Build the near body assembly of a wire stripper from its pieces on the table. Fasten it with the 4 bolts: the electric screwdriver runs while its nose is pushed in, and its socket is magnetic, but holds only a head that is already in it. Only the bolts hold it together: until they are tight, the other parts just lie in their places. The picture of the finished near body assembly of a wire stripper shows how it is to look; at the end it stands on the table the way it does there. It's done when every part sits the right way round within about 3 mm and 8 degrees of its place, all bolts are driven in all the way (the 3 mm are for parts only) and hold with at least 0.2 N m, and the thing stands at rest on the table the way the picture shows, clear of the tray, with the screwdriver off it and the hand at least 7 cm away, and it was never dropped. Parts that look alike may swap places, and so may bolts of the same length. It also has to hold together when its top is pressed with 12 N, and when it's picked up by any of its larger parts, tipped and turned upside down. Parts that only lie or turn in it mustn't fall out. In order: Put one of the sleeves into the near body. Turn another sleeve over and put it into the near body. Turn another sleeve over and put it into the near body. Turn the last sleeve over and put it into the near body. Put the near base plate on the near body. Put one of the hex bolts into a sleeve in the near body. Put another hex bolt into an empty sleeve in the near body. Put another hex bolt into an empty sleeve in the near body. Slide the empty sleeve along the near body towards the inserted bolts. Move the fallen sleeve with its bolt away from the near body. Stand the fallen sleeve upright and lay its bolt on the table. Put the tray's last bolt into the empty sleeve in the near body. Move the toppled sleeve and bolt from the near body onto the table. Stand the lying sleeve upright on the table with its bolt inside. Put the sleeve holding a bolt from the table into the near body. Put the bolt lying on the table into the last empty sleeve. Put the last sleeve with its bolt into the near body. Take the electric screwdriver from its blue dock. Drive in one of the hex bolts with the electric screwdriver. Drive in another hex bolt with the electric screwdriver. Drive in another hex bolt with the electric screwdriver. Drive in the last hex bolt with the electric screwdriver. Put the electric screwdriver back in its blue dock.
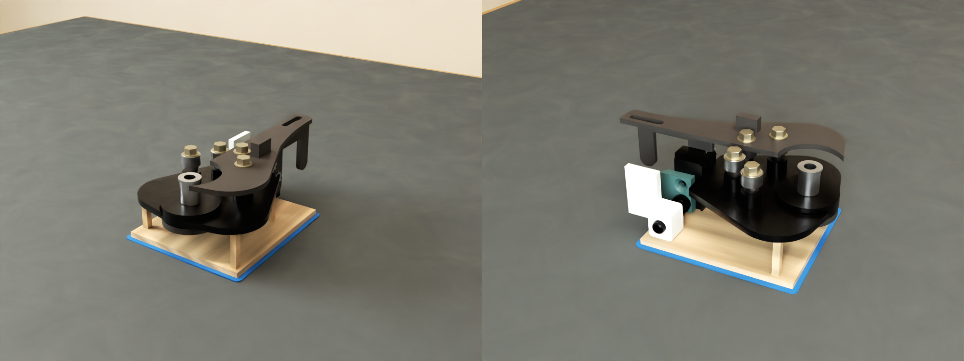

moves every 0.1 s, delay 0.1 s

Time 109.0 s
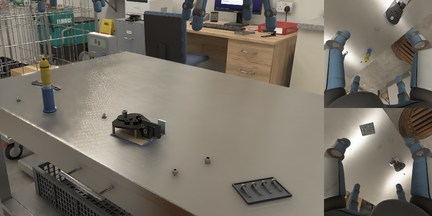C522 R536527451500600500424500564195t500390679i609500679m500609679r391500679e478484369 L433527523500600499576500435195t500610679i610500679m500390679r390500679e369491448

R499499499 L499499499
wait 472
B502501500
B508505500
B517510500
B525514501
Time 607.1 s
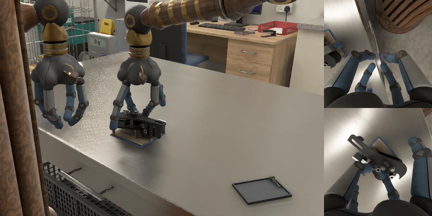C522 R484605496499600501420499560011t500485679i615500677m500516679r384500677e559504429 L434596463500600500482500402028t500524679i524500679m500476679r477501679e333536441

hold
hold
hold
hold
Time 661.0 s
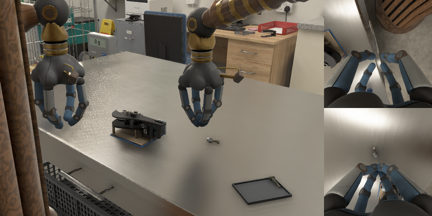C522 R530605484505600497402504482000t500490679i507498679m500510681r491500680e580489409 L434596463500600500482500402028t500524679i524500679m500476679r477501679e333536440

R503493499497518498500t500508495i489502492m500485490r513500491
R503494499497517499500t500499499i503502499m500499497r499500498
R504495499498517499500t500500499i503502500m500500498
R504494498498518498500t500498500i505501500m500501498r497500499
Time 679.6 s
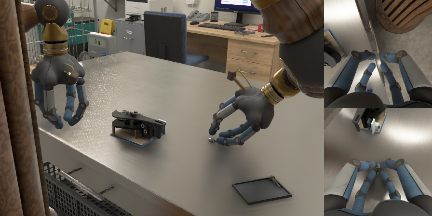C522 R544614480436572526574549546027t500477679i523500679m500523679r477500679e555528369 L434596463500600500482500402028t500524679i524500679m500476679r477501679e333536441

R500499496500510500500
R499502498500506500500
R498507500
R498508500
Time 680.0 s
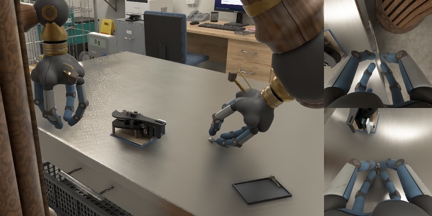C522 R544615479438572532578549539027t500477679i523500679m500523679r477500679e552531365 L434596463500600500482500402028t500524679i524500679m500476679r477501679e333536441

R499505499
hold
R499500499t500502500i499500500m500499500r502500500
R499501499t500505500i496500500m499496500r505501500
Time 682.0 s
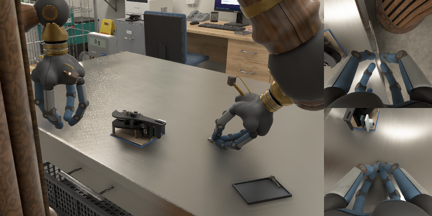C522 R544618479438572531578549539007t500491679i511502679m502518678r483498677e551531366 L434596463500600500482500402028t500524679i524500679m500476679r477501679e333536441

hold
R499499499
hold
R499498499
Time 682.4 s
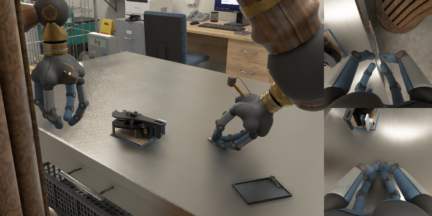C522 R544618479438572531578549539006t500491679i512502679m502517678r483498677e551531366 L434596463500600500482500402028t500524679i524500679m500476679r477501679e333536441

R500496500
R500495500500501499500
R499496499
hold
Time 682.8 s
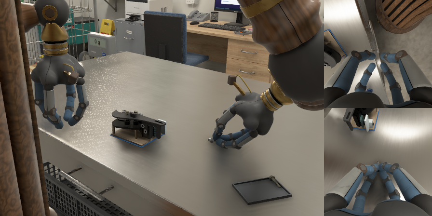C522 R544616479439573532578549538007t500491679i511502679m501518678r483498677e551531365 L434596463500600500482500402028t500524679i524500679m500476679r477501679e333536441

hold
hold
hold
R498497500497502496500
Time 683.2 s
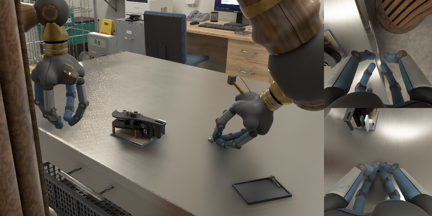C522 R544616479439573532578549539007t500491679i511502679m501518678r483499677e551531365 L434596463500600500482500402028t500524679i524500679m500476679r477501679e333536441

R496494500494504490500
R494493500492505486500
R493493500492505486500
R492494501491506486500
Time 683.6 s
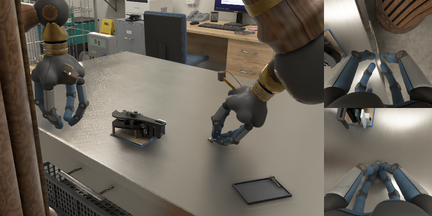C522 R543615480455585527588537528006t500491679i511502679m500517678r484499677e553530361 L434596463500600500482500402028t500524679i524500679m500476679r477501679e333536441

R493495501491506486500e509494506
R493495502491505487500
R493495502490505487500
R492496502490506487500
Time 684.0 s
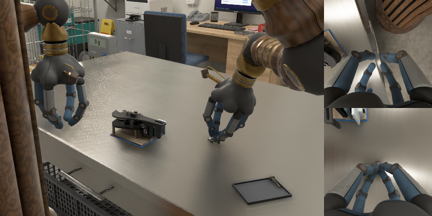C522 R541613480476596517596521516006t500491679i511502679m500517678r484499677e556528365 L434596463500600500482500402028t500524679i524500679m500476679r477501679e333536441

R492496503490506487500
R492496503489505488500
R493497504489505488500
R493498504489506488500
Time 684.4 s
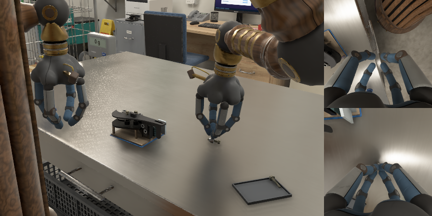C522 R539612481495600504600504505006t500491679i511502679m500517678r484499677e556527376 L434596463500600500482500402028t500524679i524500679m500476679r477501679e333536441

R493499505489506488500e500497540
R493499505488505488500
R494498505488505488500
R494499505488505489500
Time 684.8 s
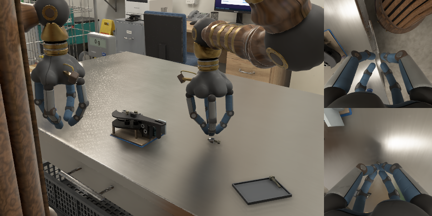C522 R537612483513598486599487497006t500491679i511502679m500517678r484499677e555526393 L434596463500600500482500402028t500524679i524500679m500476679r477501679e333536441

R494500505487506489500
R495501505487506489500
R495501505488505490500
R494502506488505490500
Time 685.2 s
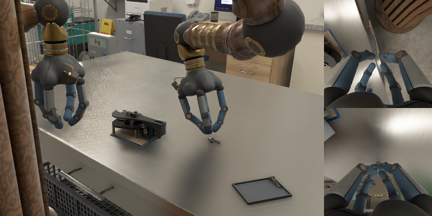C522 R536612485526590466595470493006t500491679i511502679m500517678r484499677e549525412 L434596463500600500482500402028t500524679i524500679m500476679r477501679e333536441

R494503506487505490500
R495503506487505490500
R496502506487505491500
R497500504492504494500
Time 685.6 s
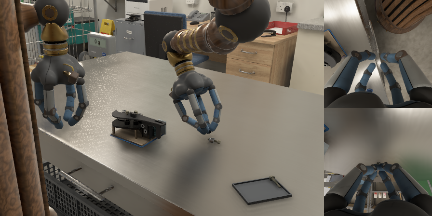C522 R534613487535577446589455493006t500491679i511502679m500517678r484499677e537521431 L434596463500600500482500402028t500524679i524500679m500476679r477501679e333536441

hold
hold
hold
hold
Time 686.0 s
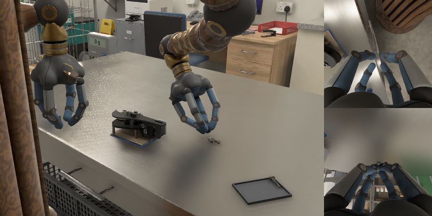C522 R534613488535575444588453493006t500491679i511502679m500517678r484499677e535521433 L434596463500600500482500402028t500524679i524500679m500476679r477501679e333536440

hold
hold
hold
hold
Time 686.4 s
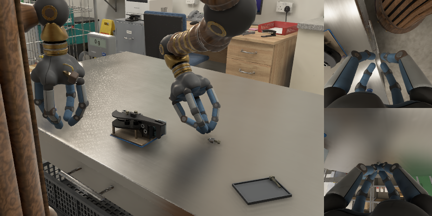C522 R534613488536575444588453493006t500491679i511502679m500517678r484499677e535521434 L434596463500600500482500402028t500524679i524500679m500476679r477501679e333536440

hold
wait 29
R499497499t500505498i492498496m500497498r504501498
R500489498t500512493i482498489m500487492r514501492e505495503
R501480497t500514491i479498486m500484490r517500490e514490501
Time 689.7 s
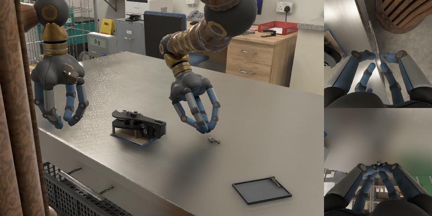C522 R534612488536575444588453493002t500493678i511503679m499514676r486500676e537520433 L434596463500600500482500402028t500524679i524500679m500476679r477501679e333536440

R503479497502499503500t500519487i471497479m501478485r523500485e521488496
R504485497505497506500t500494501i502497500m501500504r501499503e526488490
R506489496508495509500e531488483
R507492493509494512500t500493501i504497500m501502504r499500503e534489475
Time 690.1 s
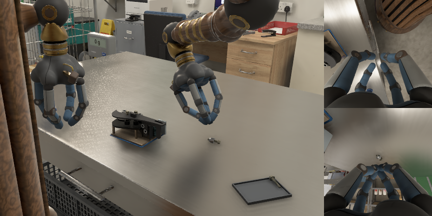C522 R536605487532582452592461494004t500489678i513501679m499512678r486500678e549515427 L434596463500600500482500402028t500524679i524500679m500476679r477501679e333536440

R508492492510494513500
R508493492511494513500t500497500i502500500m501503500r498500500
R508494492512494513500r498500500e522499460
R509495492511494513500t500497500i503500500m500503500r497500500
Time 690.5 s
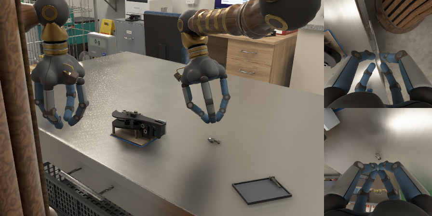C522 R539603484519593469598480499010t500485679i515500679m500515679r485500679e562514410 L434596463500600500482500402028t500524679i524500679m500476679r477501679e333536440

R509496493511494513500m500503500
R508497493511493513500i502500500m500502500r498500500
R508499492512493512500
R508501491512494512500
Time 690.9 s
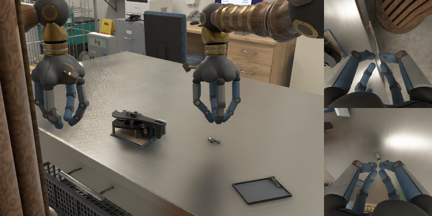C522 R543602482503599487600498508015t500483678i517500678m500517679r483500679e567515392 L434596463500600500482500402028t500524679i524500679m500476679r477501679e333536440

R508503491511494513500
R508504492511493513500e501502465
R508507493511493513500
R509508493512494512500
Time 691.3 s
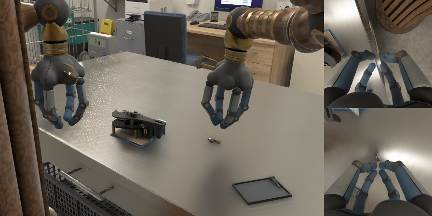C522 R546605479483599502597516519015t500483678i517500678m500517679r483500679e568516376 L434596463500600500482500402028t500524679i524500679m500476679r477501679e333536440

R508508493512494512500
R508508493511493513500
R508508493511493513500
R507508493511495511500
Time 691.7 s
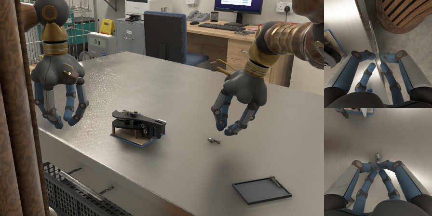C522 R549609477464592516590530533015t500483678i517500678m500517679r483500679e565520365 L434596463500600500482500402028t500524679i524500679m500476679r477501679e333536441

R504505495507497507500
Re501499500
hold
hold
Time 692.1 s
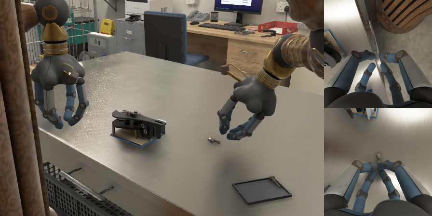C522 R550610476457588520587534537015t500483678i517500678m500517679r483500679e563520363 L434596463500600500482500402028t500524679i524500679m500476679r477501679e333536441

hold
hold
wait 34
R495501500504500498500
R489504502508499496500
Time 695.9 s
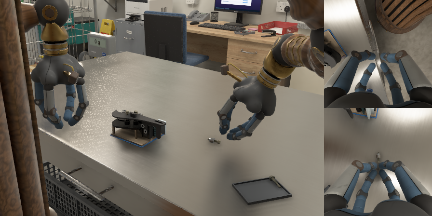C522 R550610476458588520587533537015t500483678i517500678m500517679r483500679e563521361 L434596463500600500482500402028t500524679i524500679m500476679r477501679e333536441

R485505502510499495500
R485505502510499494500e492504484
R485505503510499494500e501497487
R485506503510499495500e504494489
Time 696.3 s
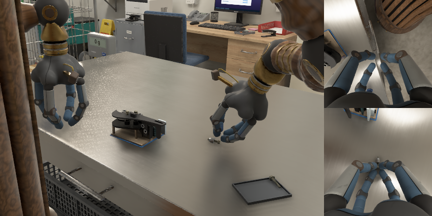C522 R545613478464588533588520543015t500483678i517500678m500517679r483500679e559523354 L434596463500600500482500402028t500524679i524500679m500476679r477501679e333536441

R490506502507499497500e505494495
R495505501e507494501
R499505500e508494505
R499505499e509493506
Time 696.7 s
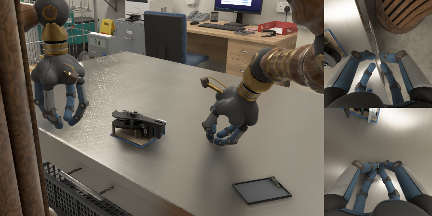C522 R541616479467586539588513545015t500483678i517500678m500517679r483500679e562520354 L434596463500600500482500402028t500524679i524500679m500476679r477501679e333536441

R500502500495501502500e516488517
R501500503489502506500
R501499505486502508500e515490537
R501499505485502508500m497500501r500501500
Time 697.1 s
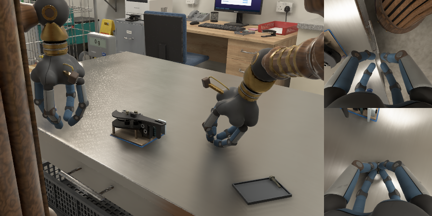C522 R542617480463588531588523541014t500483678i517500678m502517678r483499679e568515364 L434596463500600500482500402028t500524679i524500679m500476679r477501679e333536441

R501499504484502507500
R500499504484502507500m496500501r500502500e502500538
R501500504485502508500
R501500504486502508500r500502500
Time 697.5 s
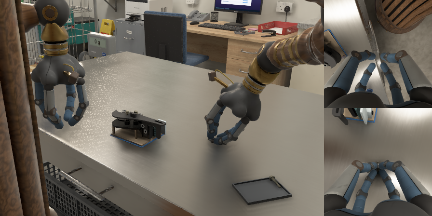C522 R542617482454588511586541531014t500483678i517500678m501517679r482499679e570514380 L434596463500600500482500402028t500524679i524500679m500476679r477501679e333536441

R500500502490501505500m496501500
Rr501502500
R499498498m496500500
R498496497m496500500r501503500
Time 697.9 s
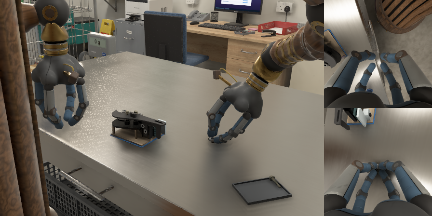C522 R543617482448586501583550524015t500483678i517500678m500518679r482499679e570513386 L434596463500600500482500402028t500524679i524500679m500476679r477501679e333536441

R499495498
R500494499t500498500i502500500m498501499r500502499
R501494498505500502500t500497500i503500500m499502499r499501499
R502496496512500504500m502502500r499499500
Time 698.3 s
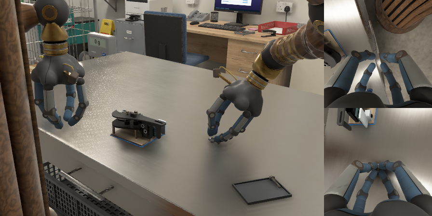C522 R543615482448585502583550525016t500482678i518500678m497518679r482502679e570513383 L434596463500600500482500402028t500524679i524500679m500476679r477501679e333536441

R502498493515500505500t500497500i503500500m503503500r496498500
R501499493516500506500
R502500494516501506500t500497500i504500500m501504500r496499500
R502500495516501505500
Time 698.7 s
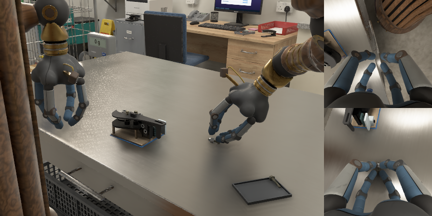C522 R544614480441578521579550536022t500479678i521500678m500521678r479500679e564520369 L434596463500600500482500402028t500524679i524500679m500476679r477501679e333536441

R501499497511500503500
R500499499
hold
hold
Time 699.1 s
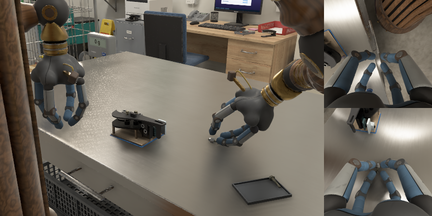C522 R544614480438572530577548542027t500477678i524500678m500524679r477500679e561523366 L434596463500600500482500402028t500524679i524500679m500476679r477501679e333536441

hold
hold
hold
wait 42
R499499499500501500500
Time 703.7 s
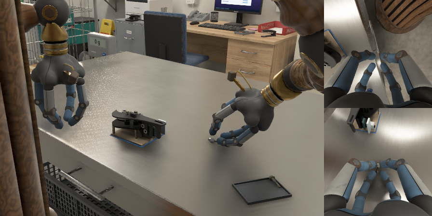C522 R544614480438572530577548542027t500477678i524500678m500524679r477500679e561523366 L434596463500600500482500402028t500524679i524500679m500476679r477501679e333536441

R498499498500504500500
R498498497500506501500e497501491
R498498496500507501500
R498499497500507500500
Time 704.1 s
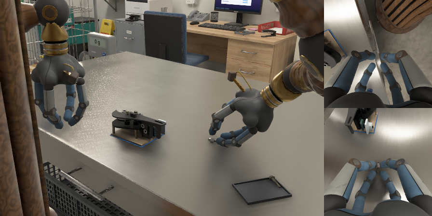C522 R544614479440572535580549535027t500477678i524500678m500524679r477500679e560524361 L434596463500600500482500402028t500524679i524500679m500476679r477501679e333536441

R497503498
R498505500
R499506500
R499504499
